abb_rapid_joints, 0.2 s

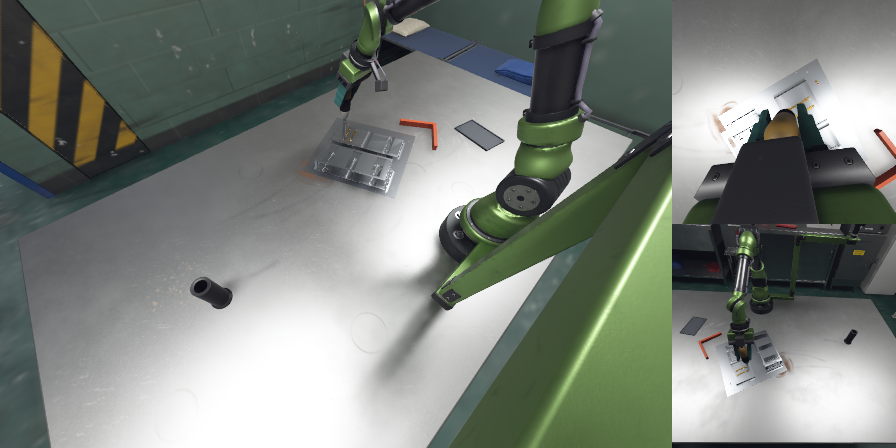R joints -1 24 -4 96 -3 42 -26, 521 -11 157, 41 4 -91, 12 -99 1, 37. Camera 31 455 531, 39 -35 -85, -66 -75 0
MoveAbsJ [-0.6,24.0,-4.0,96.2,-2.7,42.1,-26.3], vmax, fine, tool0;
g_MoveTo 37.4;

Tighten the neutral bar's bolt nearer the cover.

MoveAbsJ [-0.5,23.9,-3.9,96.0,-2.7,42.5,-26.5], vmax, fine, tool0;
g_MoveTo 27.5;
